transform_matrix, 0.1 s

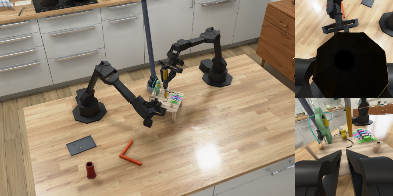R 282 -88 122, -66 66 -35, 73 67 -11, 9. L 266 -42 258, 22 -42 -88, -88 -47 1, 28. Camera 1589 -671 1310, -73 28 -63, 37 93 -1
right matrix: -0.158 0.731 -0.664 0.282 0.327 0.673 0.663 -0.088 0.932 -0.112 -0.345 0.122; gripper: 0.009
left matrix: 0.414 -0.884 0.217 0.266 -0.776 -0.468 -0.423 -0.042 0.476 0.007 -0.880 0.258; gripper: 0.028

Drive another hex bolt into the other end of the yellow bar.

right matrix: -0.115 0.795 -0.596 0.285 0.456 0.575 0.679 -0.127 0.883 -0.193 -0.429 0.123
left matrix: 0.403 -0.892 0.206 0.267 -0.789 -0.453 -0.415 -0.039 0.464 0.005 -0.886 0.256; gripper: 0.023
